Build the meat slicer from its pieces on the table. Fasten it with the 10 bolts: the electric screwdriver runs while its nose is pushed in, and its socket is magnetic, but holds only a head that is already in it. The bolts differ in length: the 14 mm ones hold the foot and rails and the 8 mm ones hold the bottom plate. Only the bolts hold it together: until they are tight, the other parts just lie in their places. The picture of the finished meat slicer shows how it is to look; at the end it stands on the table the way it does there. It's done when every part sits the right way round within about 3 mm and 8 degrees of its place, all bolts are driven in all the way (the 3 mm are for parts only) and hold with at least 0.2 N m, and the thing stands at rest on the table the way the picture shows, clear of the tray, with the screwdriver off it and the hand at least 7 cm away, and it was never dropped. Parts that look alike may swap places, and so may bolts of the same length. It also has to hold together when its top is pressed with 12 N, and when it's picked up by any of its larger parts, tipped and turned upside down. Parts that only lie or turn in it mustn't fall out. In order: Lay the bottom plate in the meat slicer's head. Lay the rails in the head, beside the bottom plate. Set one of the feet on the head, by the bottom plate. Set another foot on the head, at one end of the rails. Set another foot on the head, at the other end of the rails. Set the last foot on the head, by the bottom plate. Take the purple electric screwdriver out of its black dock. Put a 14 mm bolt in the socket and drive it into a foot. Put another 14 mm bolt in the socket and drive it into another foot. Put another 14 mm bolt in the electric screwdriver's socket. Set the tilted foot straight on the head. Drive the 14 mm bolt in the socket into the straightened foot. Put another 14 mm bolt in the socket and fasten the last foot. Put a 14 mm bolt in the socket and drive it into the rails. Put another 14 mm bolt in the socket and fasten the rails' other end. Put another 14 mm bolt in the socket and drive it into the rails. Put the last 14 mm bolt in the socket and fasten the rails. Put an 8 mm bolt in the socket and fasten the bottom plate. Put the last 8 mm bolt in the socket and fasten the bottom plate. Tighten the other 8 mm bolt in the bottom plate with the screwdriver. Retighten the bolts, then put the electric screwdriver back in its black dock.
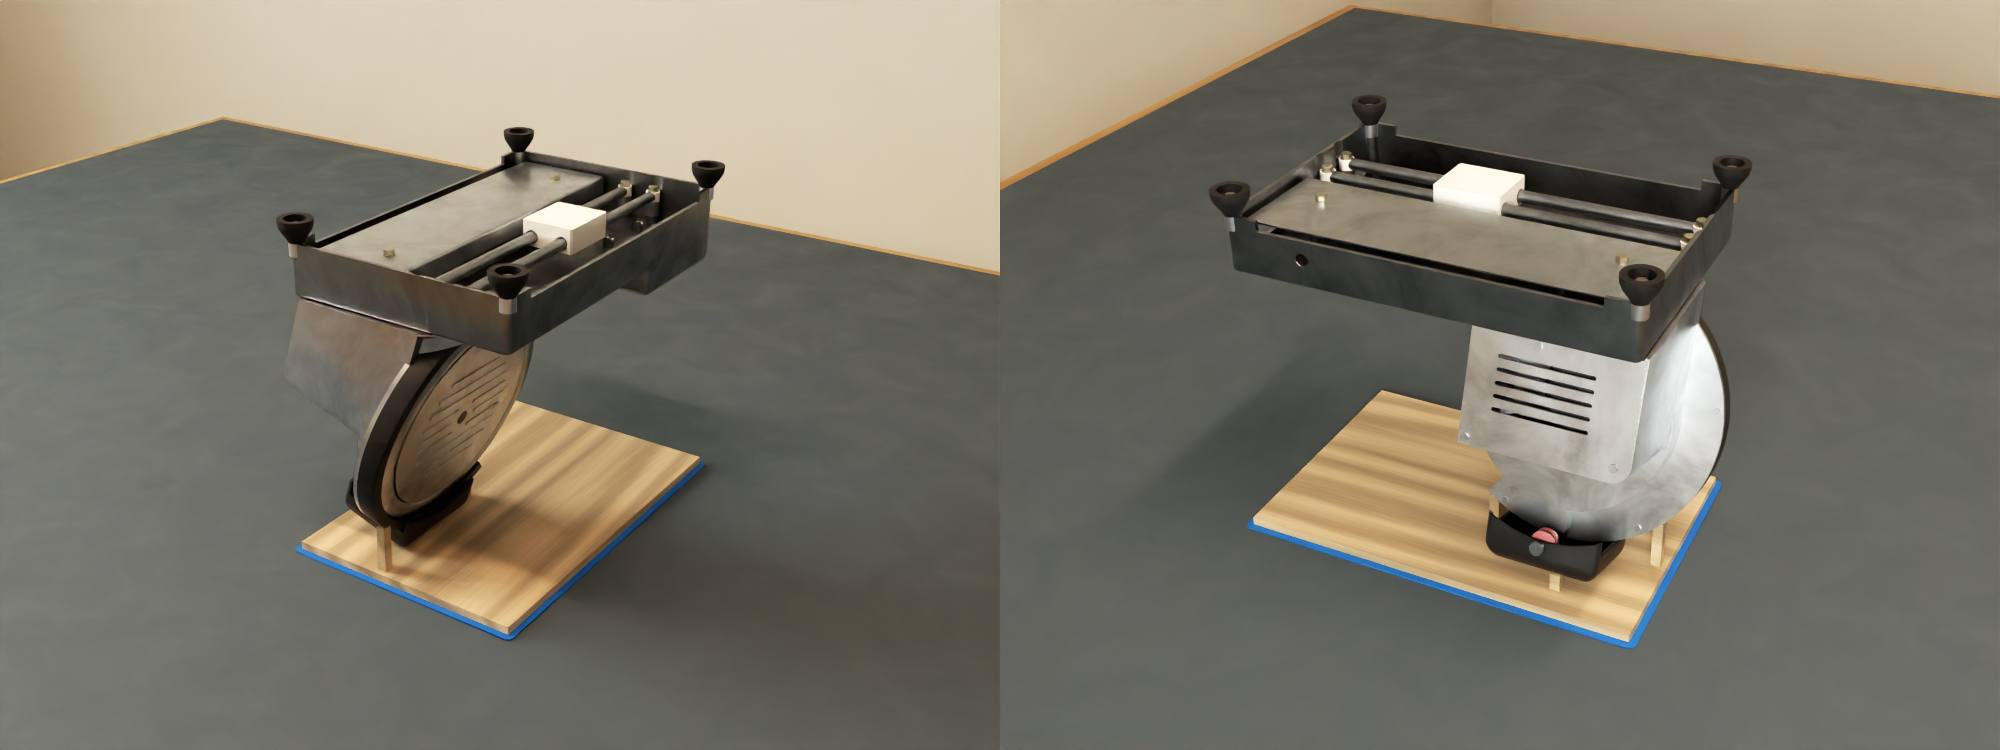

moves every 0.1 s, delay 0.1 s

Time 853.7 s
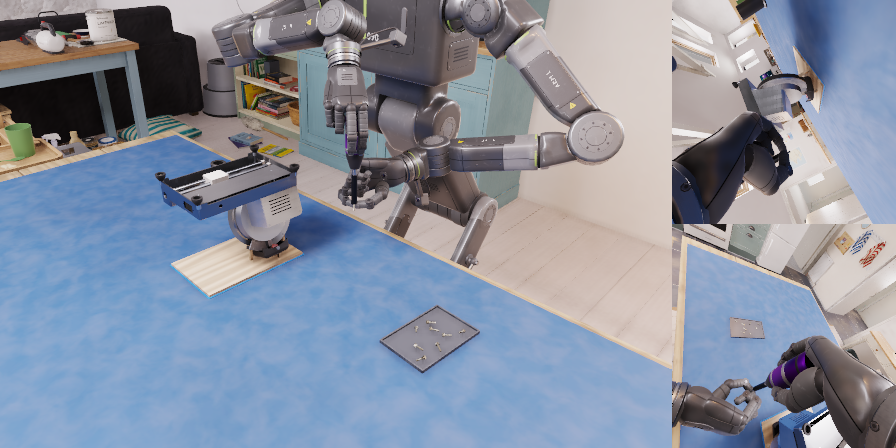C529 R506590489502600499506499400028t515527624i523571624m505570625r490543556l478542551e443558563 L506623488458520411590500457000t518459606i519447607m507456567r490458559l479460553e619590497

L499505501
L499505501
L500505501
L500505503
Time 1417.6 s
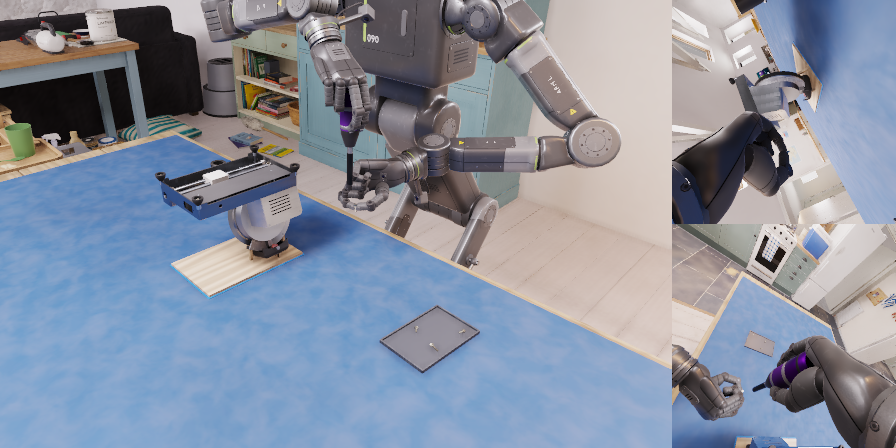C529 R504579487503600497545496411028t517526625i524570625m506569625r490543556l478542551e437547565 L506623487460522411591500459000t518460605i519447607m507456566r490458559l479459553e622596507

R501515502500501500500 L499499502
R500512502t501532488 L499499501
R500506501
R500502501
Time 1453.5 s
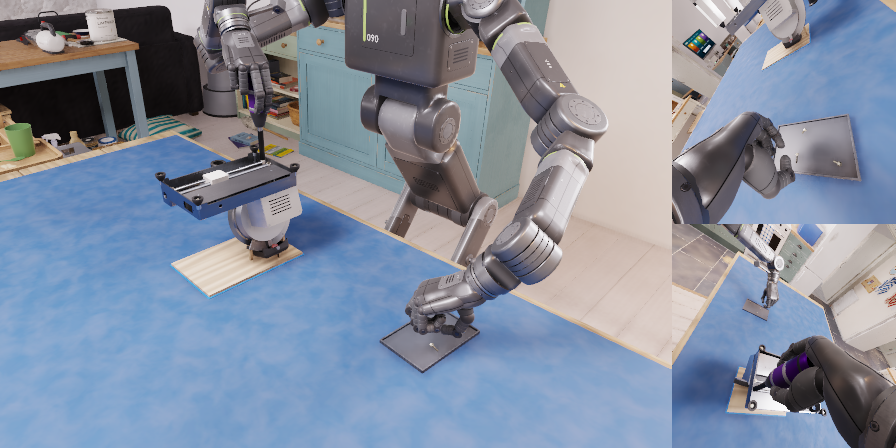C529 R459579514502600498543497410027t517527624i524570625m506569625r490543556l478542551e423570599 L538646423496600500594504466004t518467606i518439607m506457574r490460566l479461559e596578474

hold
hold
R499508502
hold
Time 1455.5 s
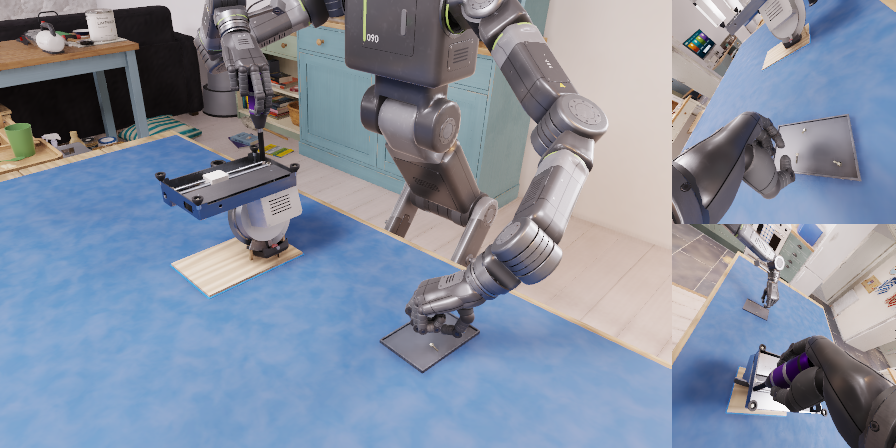C529 R459580514503600498543497410028t513527624i524569625m507571625r490544556l478542551e424571600 L539646423496600500594504466004t518467606i518439607m506457574r490460566l479461559e596578474

R498508501t511533487m498482493
Rm499483494
Rt506533487
R499508502t503533487m500485495
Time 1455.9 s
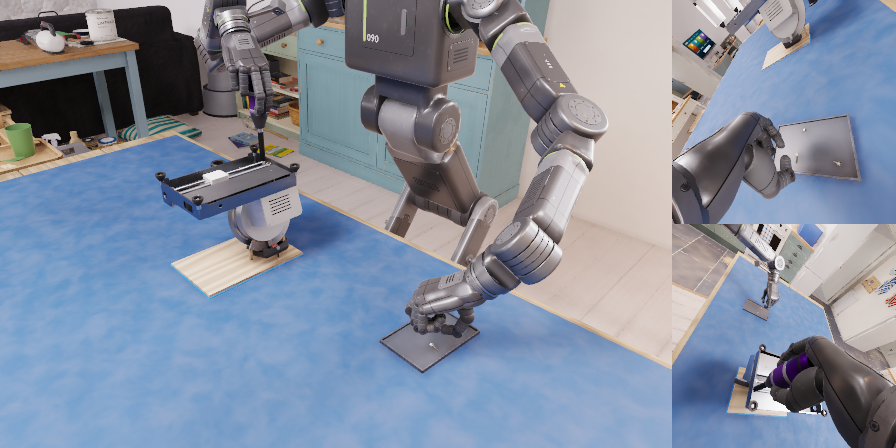C529 R459580514502600497543497410027t518527624i524570625m506569624r490544556l478542551e424571600 L538646423496600500594504466004t518467606i518439607m506457574r490460566l479461559e596578474

hold
hold
hold
Re505511499
hold
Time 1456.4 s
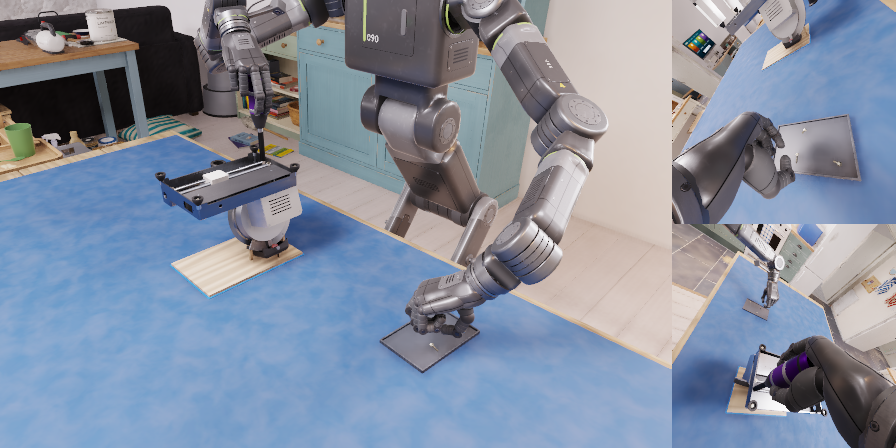C529 R459580514502600497543497410027t518527624i524570625m506569624r490544556l478542551e424571600 L539646423496600500594504466004t518467606i518439607m506457574r490460566l479461559e596578474

hold
hold
hold
Rt502533487
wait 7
Rt501533487
hold
Rt500525492i498488497m500489497
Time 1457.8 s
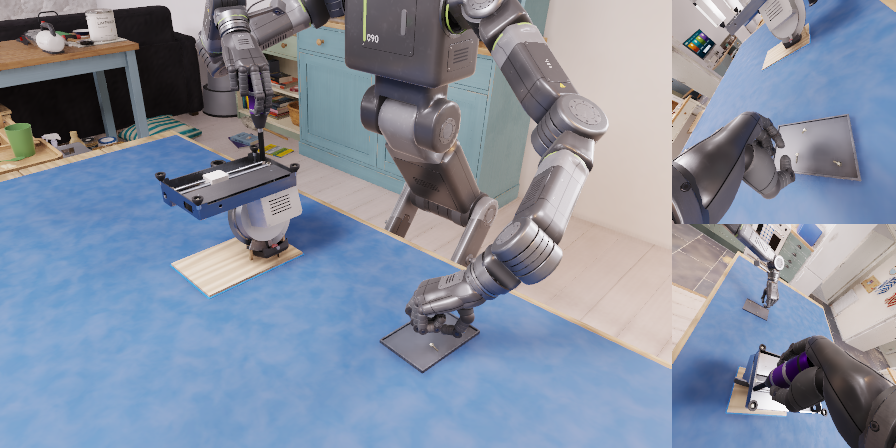C529 R459580514502600497542497410027t518527624i524570625m506569624r490544556l478542551e425573599 L539646423496600500594504466004t518467606i518439607m506457574r490460566l479461559e596579474

Rt500519495i499492498m500492498
Rt500514497i499494499m500494499
R500508502502500499500t499511497i499495499m500496499
Rt499509498i499497499m500497499
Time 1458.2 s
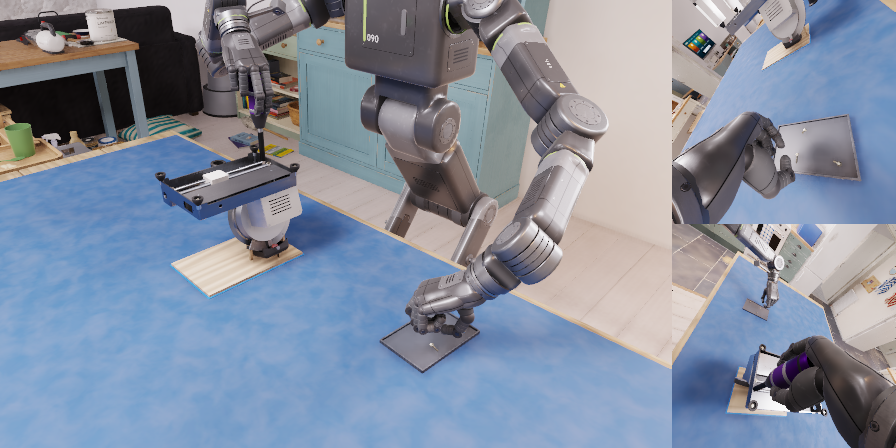C529 R459580514502600497542497410029t517526625i524570625m506570625r490544556l478542551e425573599 L539646423496600500594504466004t518467606i518439607m506457574r490460566l479461559e596579474

Rt499507499i499498500
R500508502501499499500t500506499m501498500r500499501l500499501
Ri500499500r500499502
Rt500505499r500499503l501499502
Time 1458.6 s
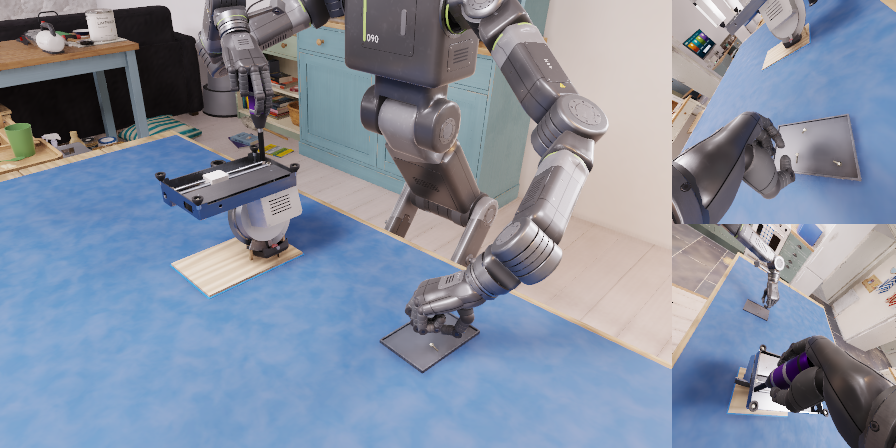C529 R459580514504600498543496410030t516525625i523571625m506570625r490543556l478542551e425573599 L538646423496600500594504466004t518467606i518439607m506457574r490460566l479461559e596579474

Rm500498500r500499503l501499502
Ri500499500l501499502
Rt500504499r500499502l500499502
hold
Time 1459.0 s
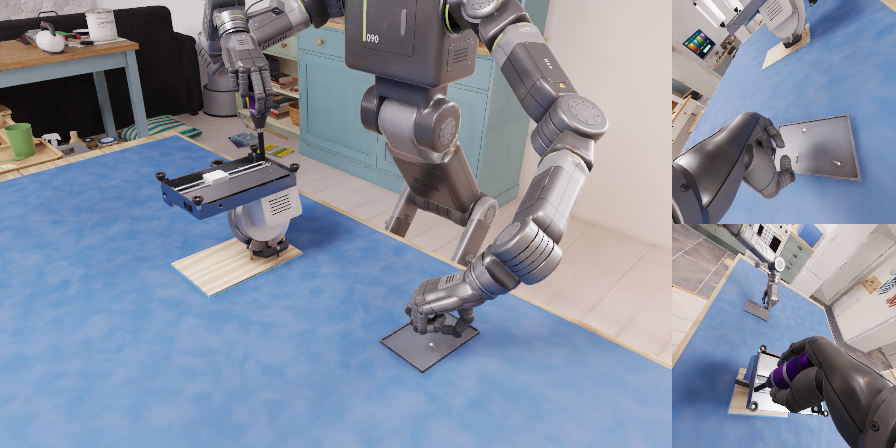C529 R459580514504600498543496410031t516525624i524571625m506571625r490541560l479540555e425573599 L538646423496600500594504466004t518467606i518439607m506457574r490460566l479461559e596579474

hold
Rm500499500r500500501
Rt501513497i499495499m500495498l501500501
Rt502525493i499490498m500489497l501500500
Rt504535487i498485496m500484494r499501498l500501498
Ri498485496
Rr500500497l500501498
Rr500501497l500501498
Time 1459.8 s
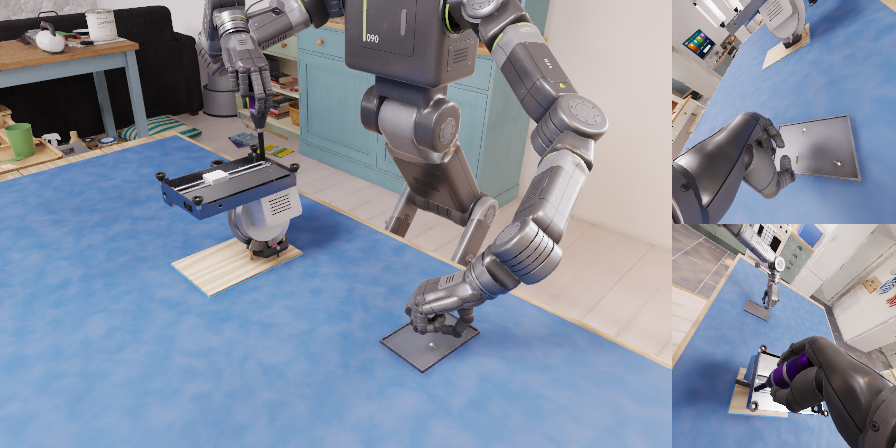C529 R459580514504600498543496410028t517527624i524570625m506570625r490542560l478541554e425573599 L538646423496600500594504466004t518467606i518439607m506457574r490460566l479461559e596579474

Rl500501498
Rr500501498
hold
hold
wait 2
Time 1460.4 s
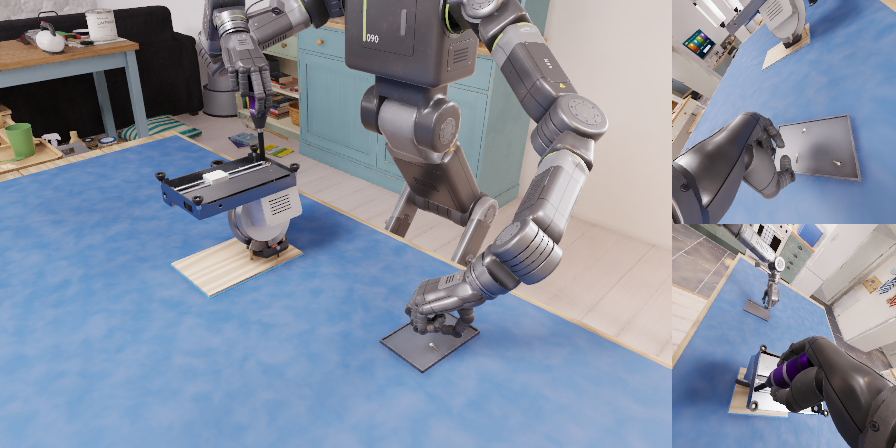C529 R459580514504600498543497410028t517527624i524570625m506570625r490543556l478542551e425573599 L538646423496600500594504466004t518467606i518439607m506457574r490460566l479461559e596579474

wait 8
Rm499484494
hold
R500507502
R500505502
R500503501
R500500501
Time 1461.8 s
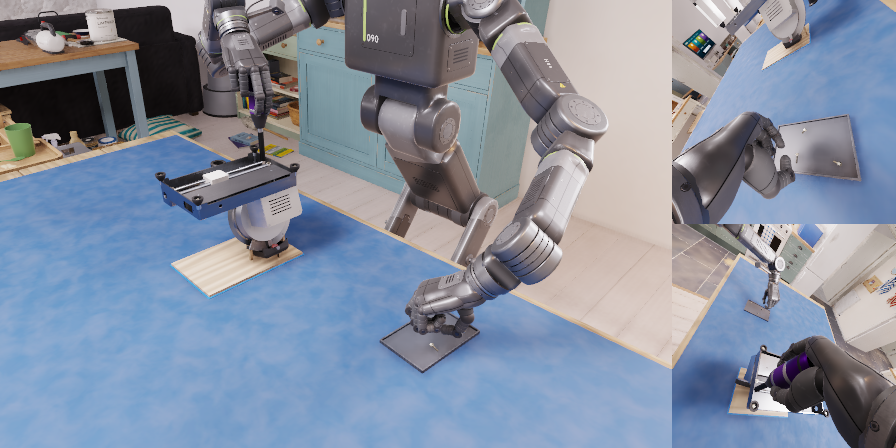C529 R459580514504600498543497410028t517527624i523570625m505570625r490543556l478542551e425573599 L538646423496600500594504466004t518467606i518439607m506457574r490460566l479461559e596579474

R500496502
R500490502
R500485502
R501481501i498484496
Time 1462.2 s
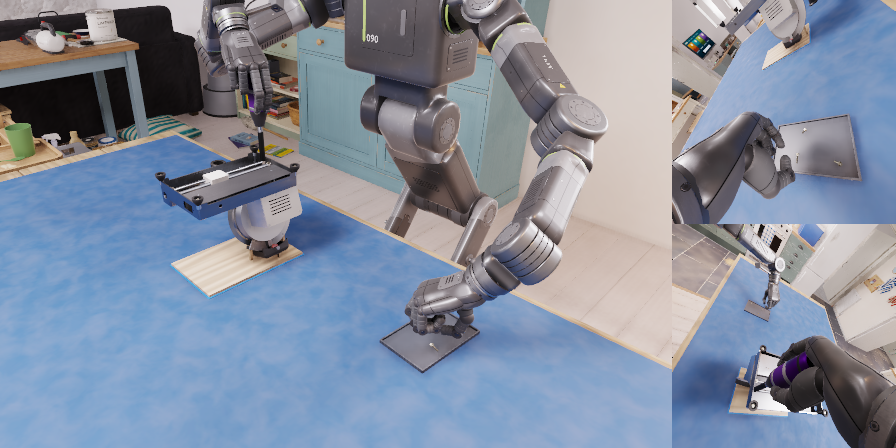C529 R459579514504600499543498410028t517527624i523571625m505570625r490543556l478542551e424572598 L538647422496600500594504466004t518467606i518439607m506457574r490460566l479461559e596579474

R501484502
R500490502
hold
hold
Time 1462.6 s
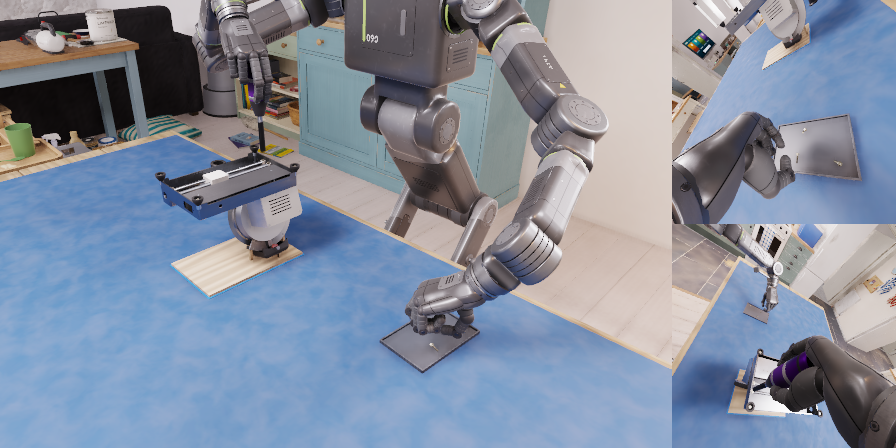C529 R459573514504600499543497410028t517527624i523571625m505570625r490543556l478542551e424569596 L538646422496600500594504466004t518467606i518439607m506457574r490460566l479461559e597578474

Rt502533487
hold
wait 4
Rm501484494
hold
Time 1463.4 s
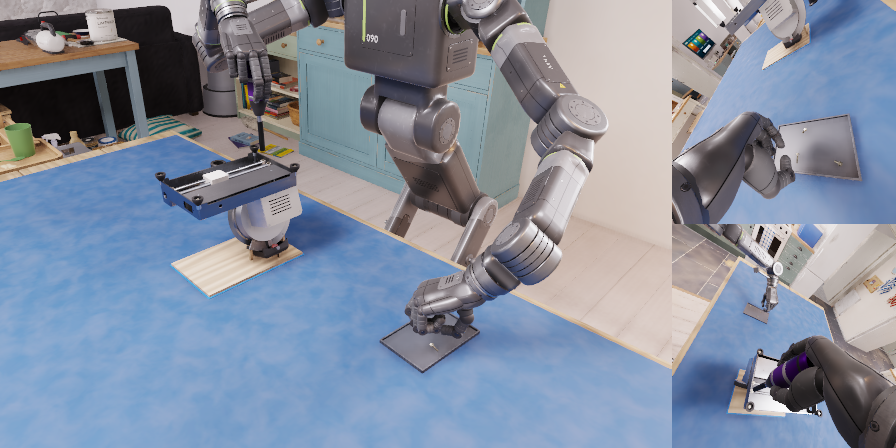C529 R459573514504600499543497410028t517527624i523571625m505570625r490543556l478542551e424569596 L538646422496600500594504466004t518467606i518439607m506457574r490460566l479461559e596578474

hold
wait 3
Rt501533487
hold
hold
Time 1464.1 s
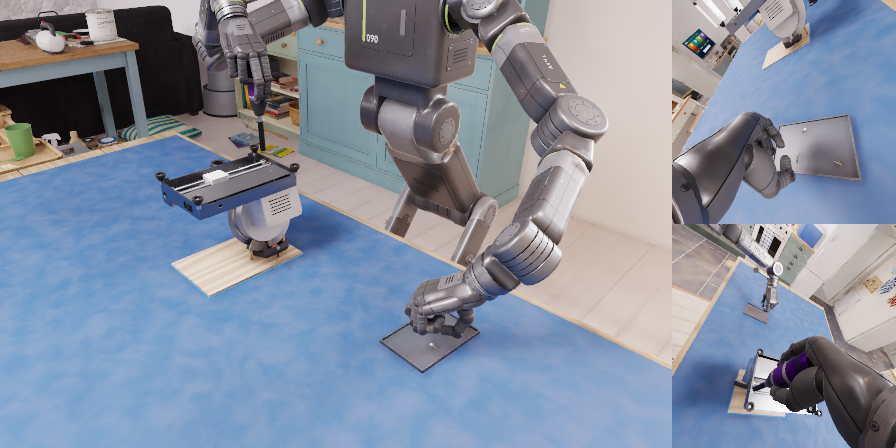C529 R459573514504600499543497410028t517527624i523571625m506570625r490543556l478542551e424569596 L538647422496600500594504466004t518467606i518439607m506457574r490460566l479461559e596578474

hold
Rt502533487
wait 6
Rt503533487
hold
hold
hold
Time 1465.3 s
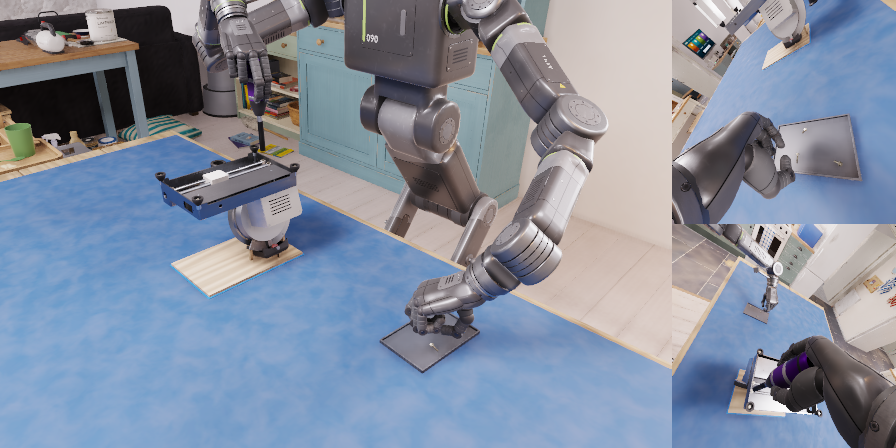C529 R459573514504600499543497410028t517527624i523570625m506570625r490543556l478542551e424569596 L538647422496600500594504466004t518467606i518439607m506457574r490460566l479461559e596578474

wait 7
Rm499483493
hold
hold
hold
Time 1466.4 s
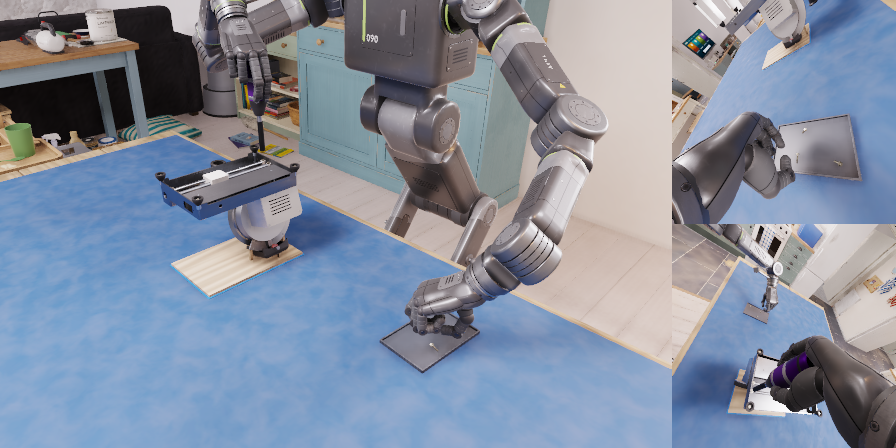C529 R459573514504600499543497410028t517527624i523570625m505570625r490543556l478542551e424569596 L538647422496600500594504466004t518467606i518439607m506457574r490460566l479461559e596579474

hold
hold
hold
hold
hold
hold
hold
Rt502532487
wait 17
Rt501532487
Ri499484495
hold
hold
Rt502532487
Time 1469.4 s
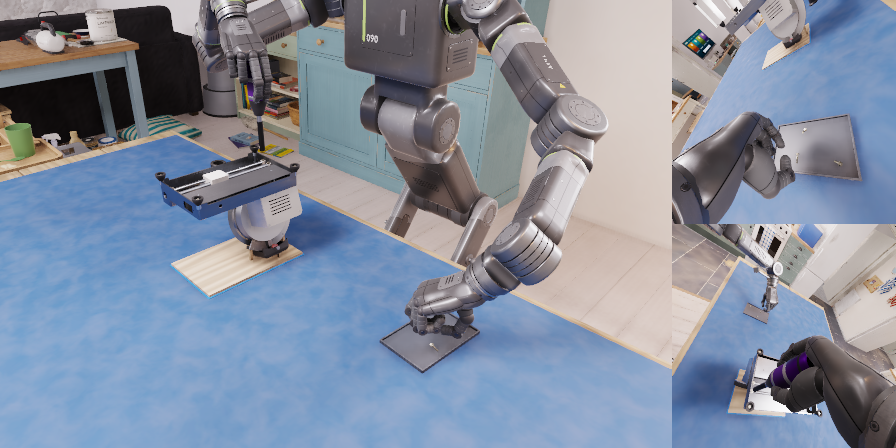C529 R459573514504600499543497410028t516527624i524570625m505570625r490543556l478542551e424569596 L538647422496600500594504466004t518467606i518439607m506457574r490460566l479461559e596579474

hold
Rt503532487
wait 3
Ri497484495
hold
hold
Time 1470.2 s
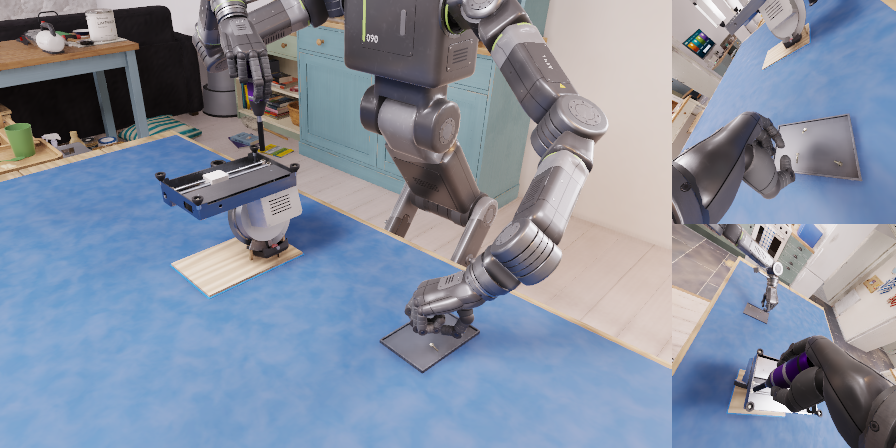C529 R459573514504600499543497410028t516527624i524570625m505570625r490543556l478542551e424569596 L538647422496600500594504466004t518467606i518439607m506457574r490460566l479461559e596579474

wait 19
Rm501483493
hold
hold
hold
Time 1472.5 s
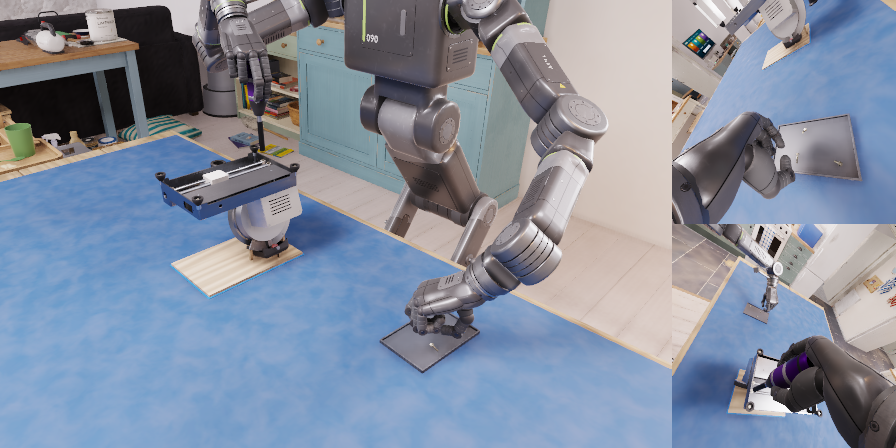C529 R459573514504600499543497410028t516527624i523570625m506570625r490543556l478542551e424569596 L538647422496600500594504466004t518467606i518439607m506457574r490460566l479461559e596579474

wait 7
Rt503532487
hold
hold
hold
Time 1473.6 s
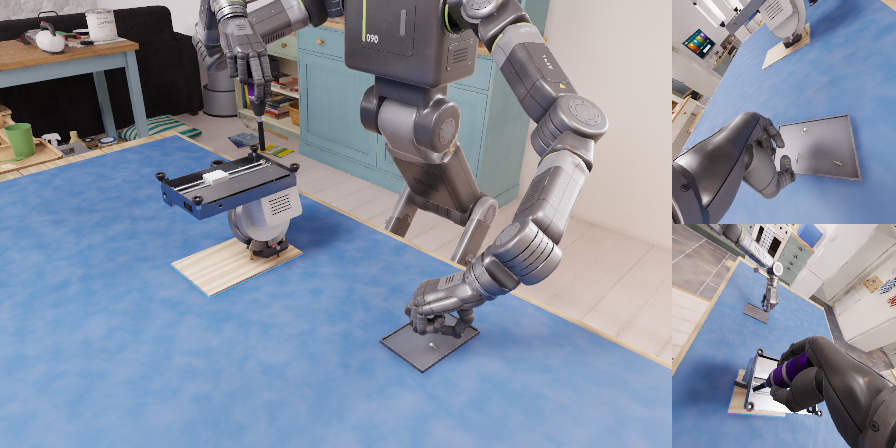C529 R459573514504600499543497410028t517527624i523570625m506570625r490543556l478542551e424569596 L538647422496600500594504466004t518467606i518439607m506457574r490460566l479461559e596579474

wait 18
Rt503532487
hold
hold
hold
hold
hold
hold
hold
L500499502501500502500
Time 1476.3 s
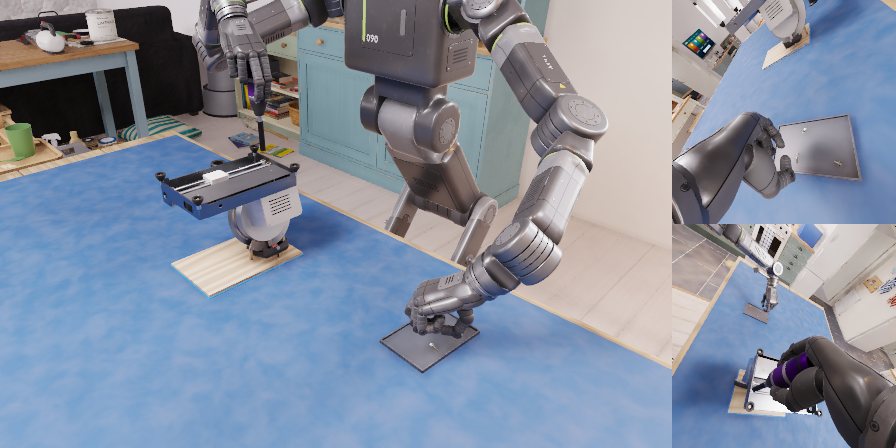C529 R459573514504600499543497410028t517527625i523570625m506570625r490543556l478542551e424569596 L538647422496600500594504466004t518467606i518439607m506457574r490460566l479461559e596579474

L499501502502500505500
L498504502503500510500
L497506503505500514500
L497507503505500514500
